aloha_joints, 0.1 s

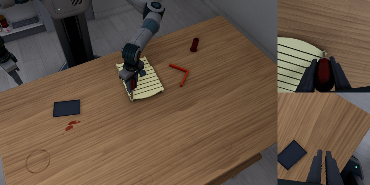R joints 112 70 -109 121 -82 88 -61, 484 -400 217, 0 0 -100, -94 -35 0, 10. L joints 81 21 -79 74 -101 95 72, 718 113 139, 2 0 -100, 35 -94 1, 32. Torso joints 674. Base. Camera 1363 -197 1133, -50 27 -82, 46 89 2
[1.419, 0.359, -1.374, 1.296, -1.765, 1.652, 1.261, 0.25, 1.956, 1.224, -1.897, 2.104, -1.439, 1.538, -1.069, 0.07, 0.674, 0.000, 0.000, 0.000]

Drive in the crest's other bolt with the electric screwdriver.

[1.415, 0.357, -1.377, 1.293, -1.770, 1.648, 1.260, 0.00, 1.956, 1.223, -1.897, 2.103, -1.439, 1.538, -1.069, 0.08, 0.673, 0.000, 0.000, 0.000]
